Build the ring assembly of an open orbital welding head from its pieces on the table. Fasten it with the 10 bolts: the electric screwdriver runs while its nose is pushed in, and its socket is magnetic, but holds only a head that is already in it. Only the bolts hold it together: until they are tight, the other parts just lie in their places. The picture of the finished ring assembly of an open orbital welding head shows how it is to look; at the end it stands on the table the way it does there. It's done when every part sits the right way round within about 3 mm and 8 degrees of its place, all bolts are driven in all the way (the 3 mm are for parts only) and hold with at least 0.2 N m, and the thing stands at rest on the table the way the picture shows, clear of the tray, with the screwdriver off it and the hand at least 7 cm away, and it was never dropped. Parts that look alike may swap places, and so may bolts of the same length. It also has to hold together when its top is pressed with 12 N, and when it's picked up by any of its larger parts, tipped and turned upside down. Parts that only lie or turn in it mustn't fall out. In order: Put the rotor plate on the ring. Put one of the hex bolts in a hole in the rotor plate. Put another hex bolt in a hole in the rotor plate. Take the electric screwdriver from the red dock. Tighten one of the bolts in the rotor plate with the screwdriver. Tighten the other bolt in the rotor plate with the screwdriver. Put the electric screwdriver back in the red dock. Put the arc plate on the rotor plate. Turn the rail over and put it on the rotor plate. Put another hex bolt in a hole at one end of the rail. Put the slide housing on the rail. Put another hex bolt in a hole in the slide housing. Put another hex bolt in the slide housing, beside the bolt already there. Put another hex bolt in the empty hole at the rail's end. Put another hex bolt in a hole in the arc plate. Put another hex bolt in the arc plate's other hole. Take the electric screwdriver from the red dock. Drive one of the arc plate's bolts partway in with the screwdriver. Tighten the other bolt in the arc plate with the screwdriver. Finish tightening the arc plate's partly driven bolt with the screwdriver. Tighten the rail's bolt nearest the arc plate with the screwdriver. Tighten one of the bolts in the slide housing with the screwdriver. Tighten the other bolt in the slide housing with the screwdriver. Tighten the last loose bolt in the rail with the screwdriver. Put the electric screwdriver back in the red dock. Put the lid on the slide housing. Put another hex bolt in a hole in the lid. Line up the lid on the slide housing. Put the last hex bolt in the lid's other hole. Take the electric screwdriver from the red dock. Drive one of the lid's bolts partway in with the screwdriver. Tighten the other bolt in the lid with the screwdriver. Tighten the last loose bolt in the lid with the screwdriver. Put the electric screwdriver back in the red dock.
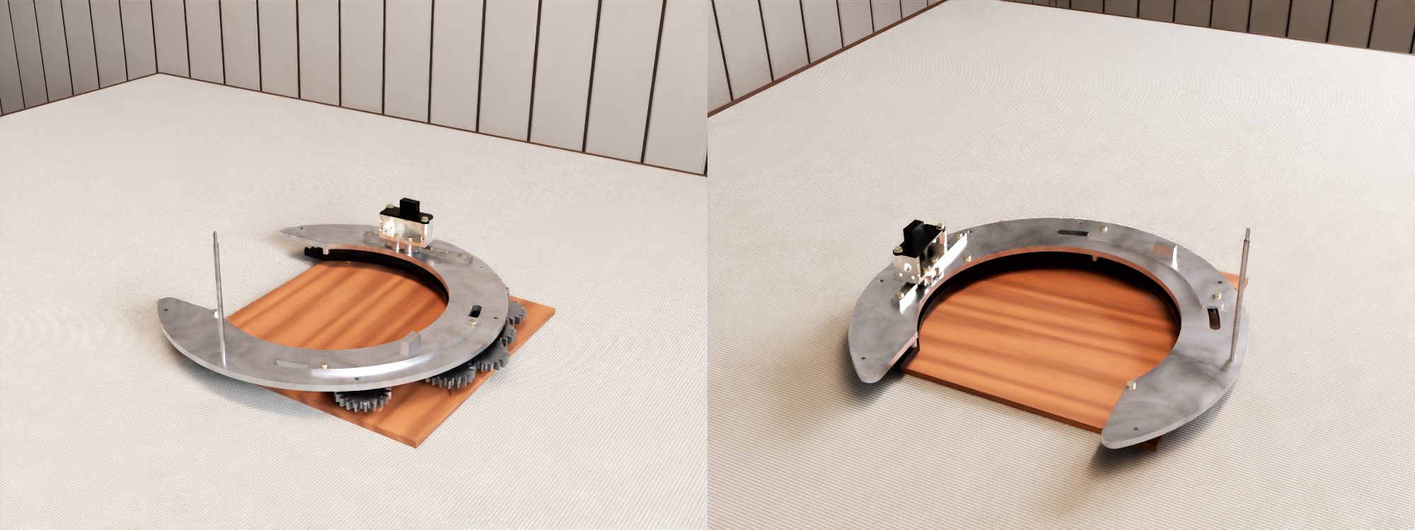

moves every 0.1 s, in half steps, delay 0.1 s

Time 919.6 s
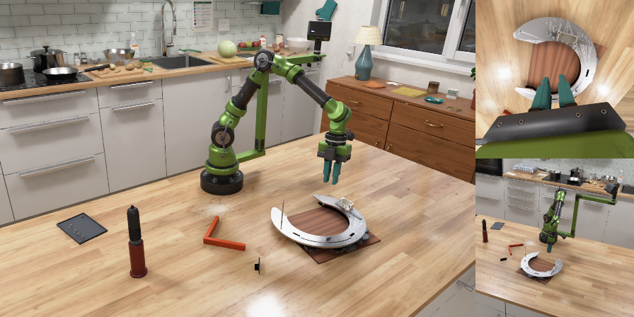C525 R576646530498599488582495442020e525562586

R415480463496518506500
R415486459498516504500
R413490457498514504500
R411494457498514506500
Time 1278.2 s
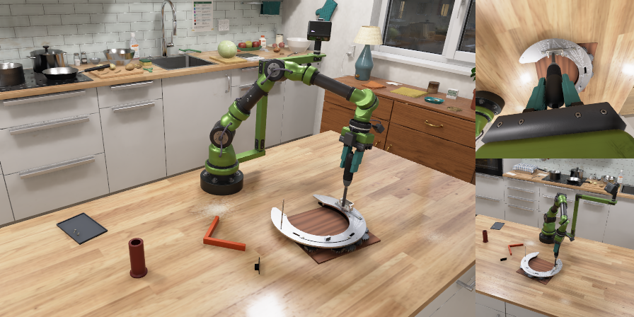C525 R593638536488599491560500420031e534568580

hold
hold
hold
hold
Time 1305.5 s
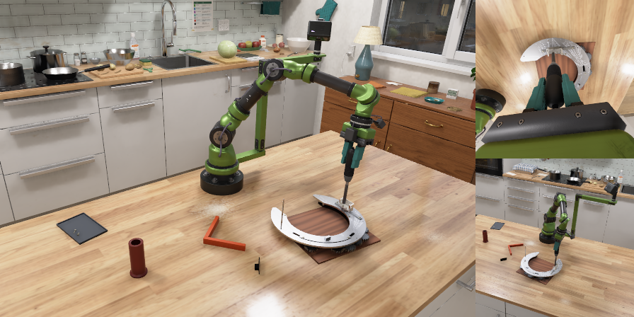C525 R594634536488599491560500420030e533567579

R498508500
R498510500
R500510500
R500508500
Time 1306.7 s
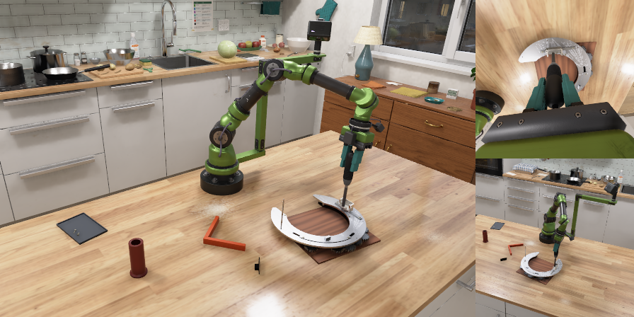C525 R593637536487599490560500420030e533568579

hold
hold
hold
R502508498
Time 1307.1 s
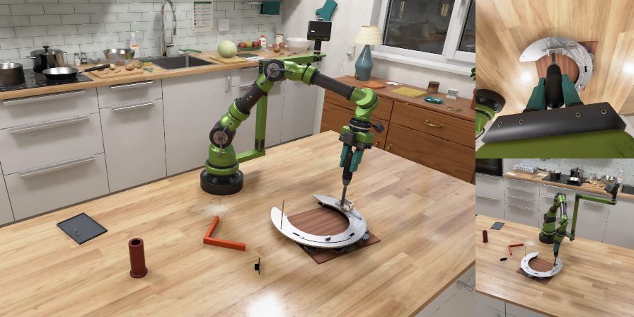C525 R593637536487599491560501420030e533568579

R498510500500500502500
hold
hold
hold
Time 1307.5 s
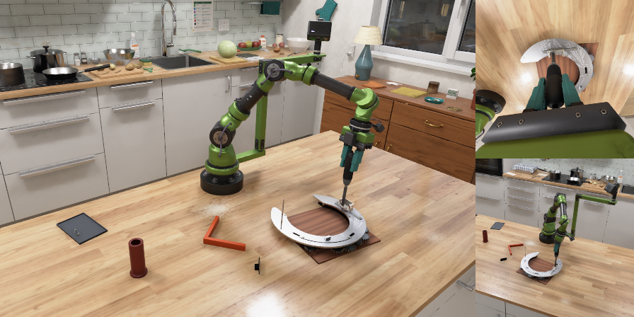C525 R594637536488599492560501420030e533568579

hold
hold
hold
hold
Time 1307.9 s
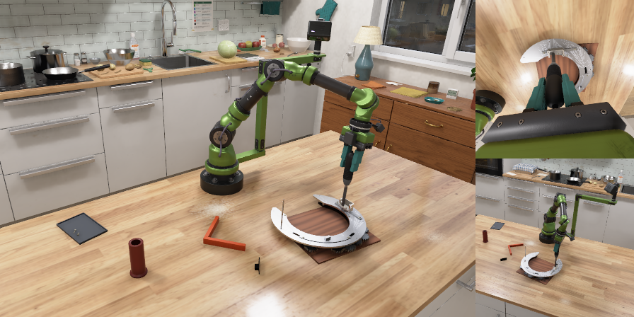C525 R594637536488599491560500420030e533568579

hold
R504510504
hold
R496512500
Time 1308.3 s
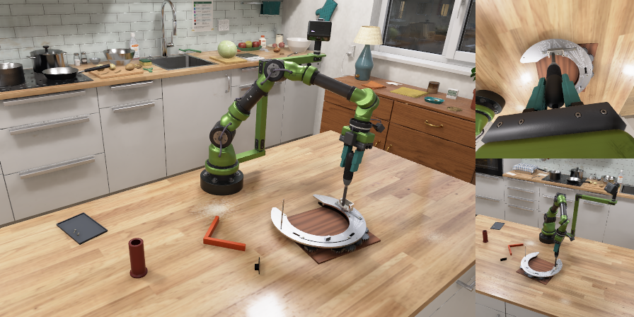C525 R594637536488599491560500420030e533568579

hold
hold
R496510498
hold
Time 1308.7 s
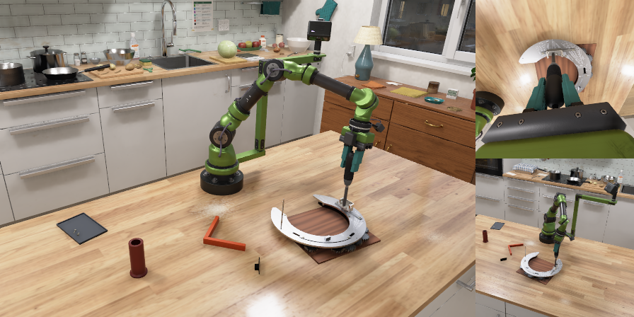C525 R594637535489599490560499420030e533568579

hold
hold
hold
hold
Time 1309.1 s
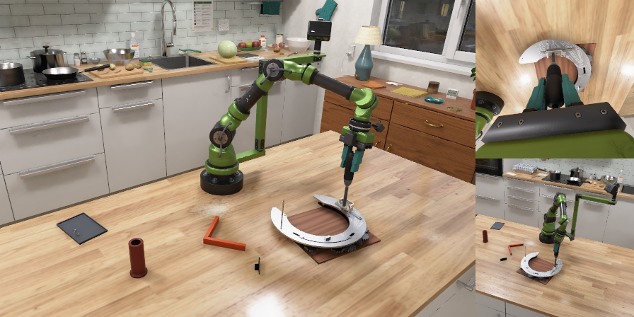C525 R593637535489599490560499420030e533568579

hold
hold
hold
hold
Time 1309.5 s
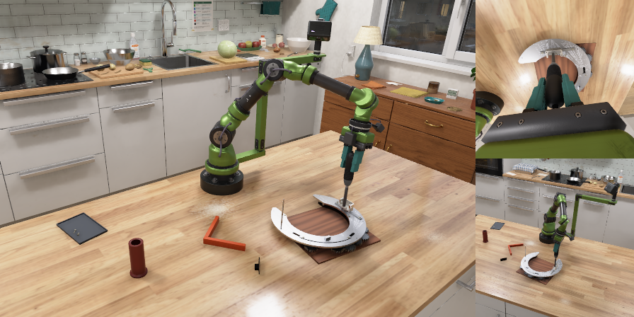C525 R593637535488599489560499420030e533568579

hold
hold
hold
hold
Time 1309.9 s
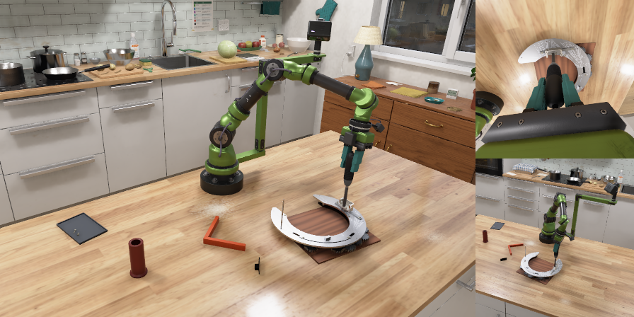C525 R593637535488599489560499420030e533568579

hold
R496508496
hold
hold
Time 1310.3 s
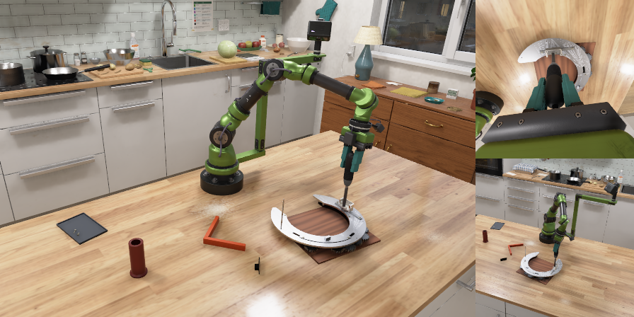C525 R593637535488599489560499420030e533568579

hold
hold
hold
hold
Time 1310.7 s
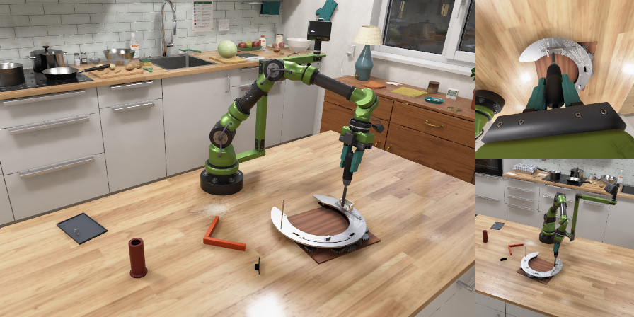C525 R593637536487599491560501420030e533568579

hold
R498506504
R502500502
R498498498
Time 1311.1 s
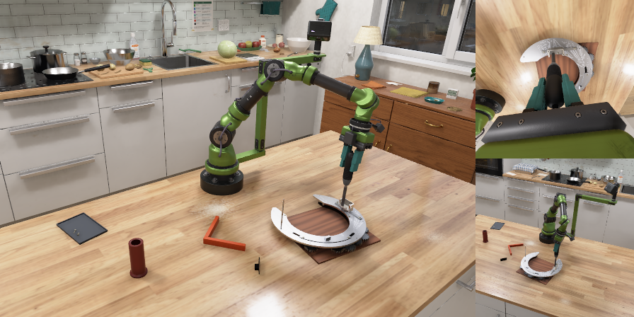C525 R593637536487599491560501420030e533568579

R498500502
R500498502
R500496500
R500492500
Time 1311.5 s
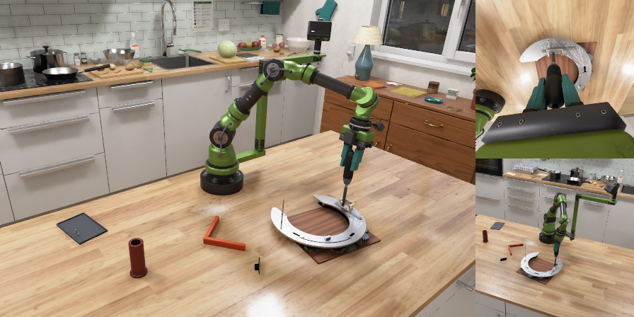C525 R593636536487599491560500420030e533568579

R500490500
R500490500
R500492500
R500494500
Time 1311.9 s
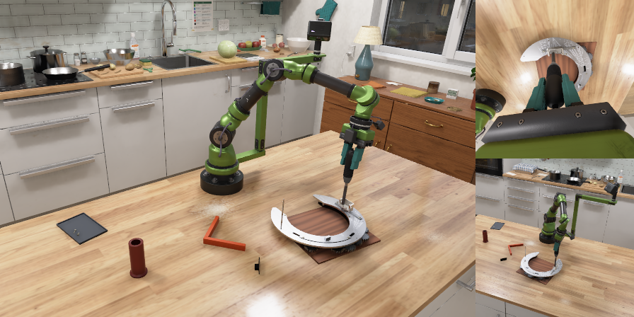C525 R593635536487599491560500420030e533568579

hold
hold
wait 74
R502500498
R502502498
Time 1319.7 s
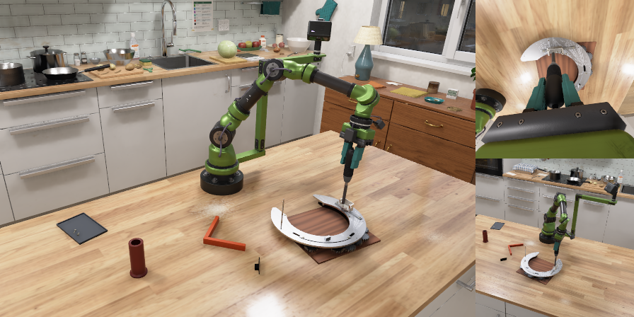C525 R593634536487599491560500420030e533567579

R502504500
R500506500
R500506500
R500506500
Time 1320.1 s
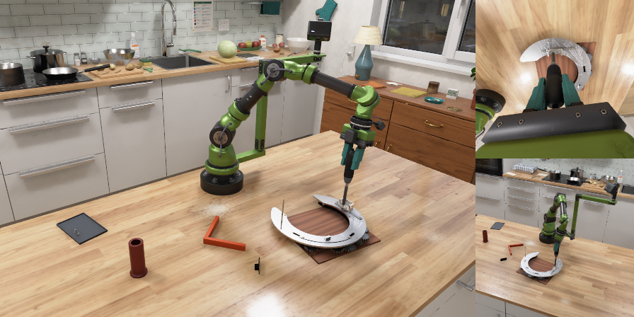C525 R594635536487599491560500420030e533568579

R500504502
hold
R498500500
hold
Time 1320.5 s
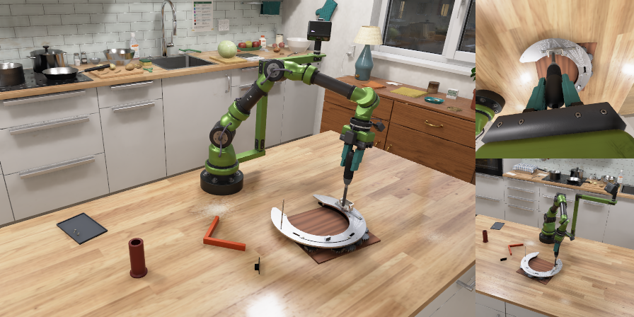C525 R593636536487599491560500420030e533568579

R498500498
R500500498
R502500498
R504500498
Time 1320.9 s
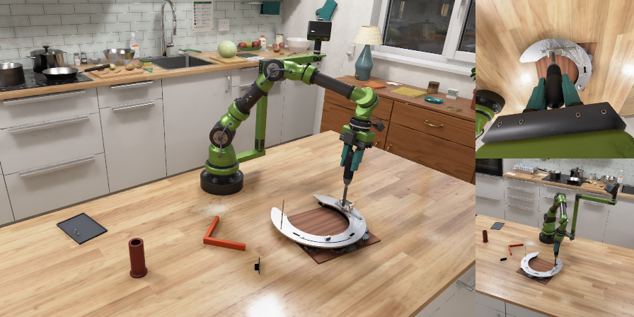C525 R593636536488599491560500420030e533568579

hold
R502500500
R500500502
R500500504
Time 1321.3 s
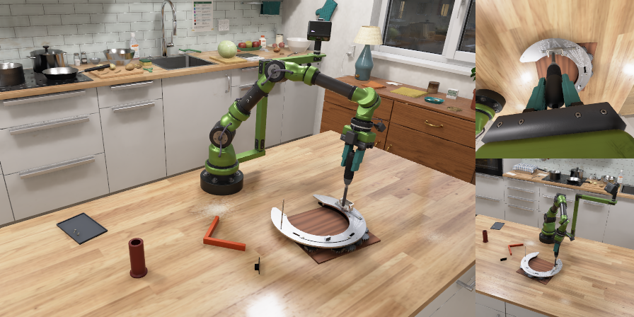C525 R594636536487599491560501420030e534568579

R500502502
R498502500
hold
R500502498
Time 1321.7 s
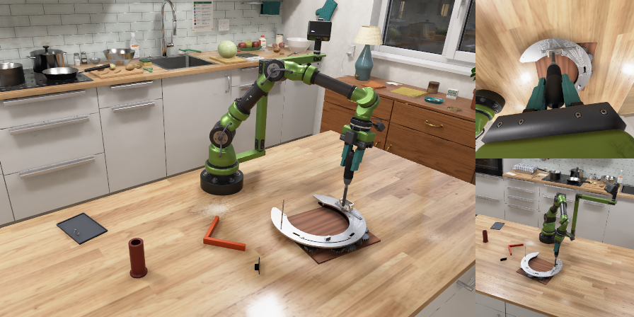C525 R594636536487599491560500420030e533568579

hold
hold
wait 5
R500506500
R500508500
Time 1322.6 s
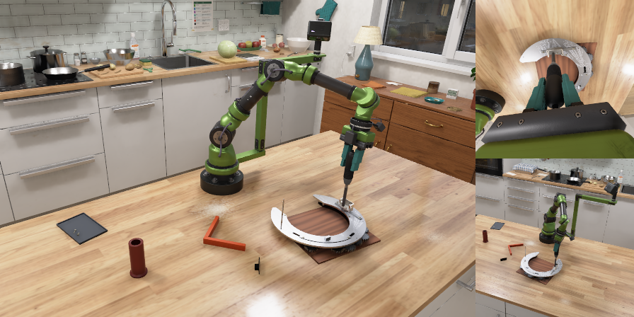C525 R594636536487599491560501420030e533568579

hold
R500506500
R500508500
R500508500
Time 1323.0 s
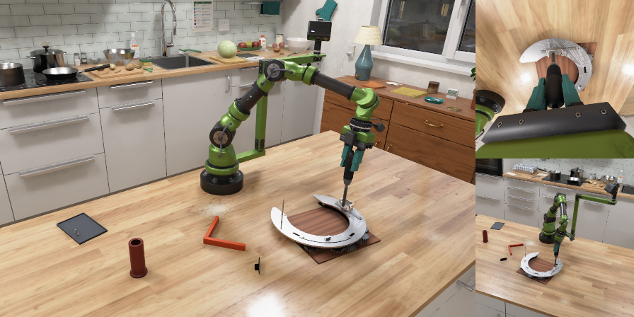C525 R594637536487599491560500420030e534568579

R500506500
hold
R500506500
R500508500
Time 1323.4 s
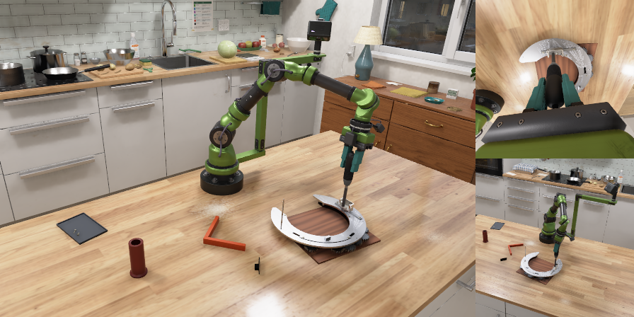C525 R594637536487599491560500420030e534568579

hold
hold
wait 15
R500502500
R500494500
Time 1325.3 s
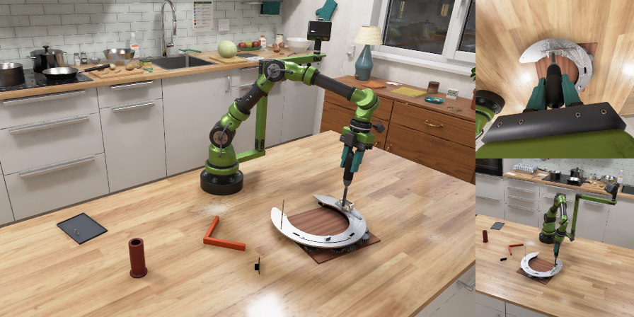C525 R594637536487599491560501420030e534568579

R500484500
R500472500
R500454500
R498448500
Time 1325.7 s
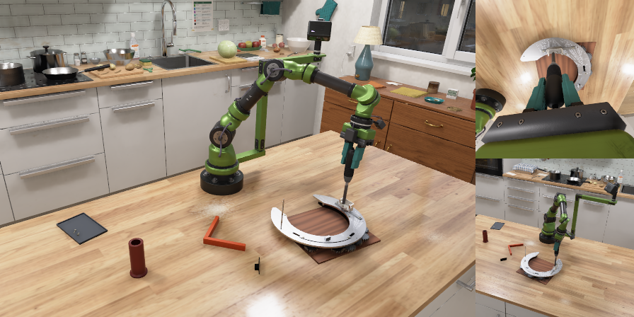C525 R594633536487599491560500420030e533568579

R493446510
R490454521
R487480533
R485510537
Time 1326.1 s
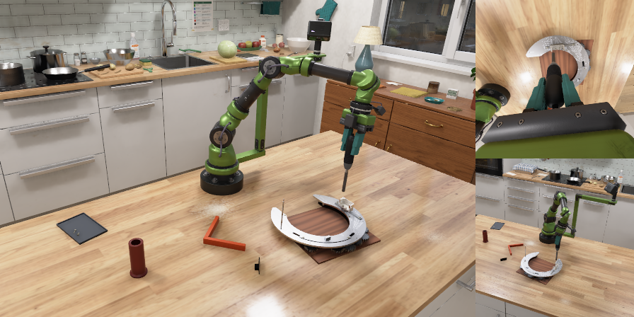C525 R592623539487599491560500420030e530566580

R490530523
R497538510
R500536504
R500530502
